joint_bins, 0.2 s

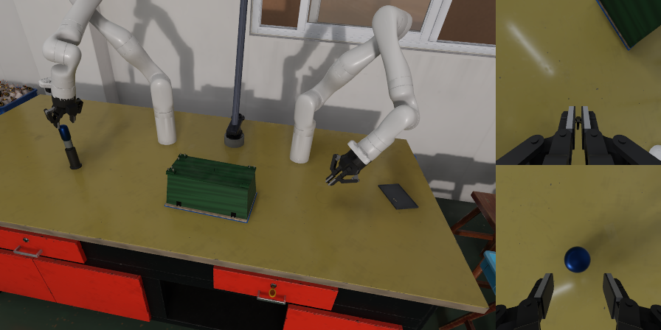R joints -65 34 -66 104 54 81 48, 376 -594 231, -17 -39 -91, -92 40 0, 54. L joints -61 35 -27 108 -16 59 85, 395 443 147, 6 -55 -83, -64 -66 39, 6. Camera 1310 262 809, -81 -11 -58, -17 98 5

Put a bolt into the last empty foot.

128 128 128 128 128 128 128 161 129 133 112 132 116 125 143 21
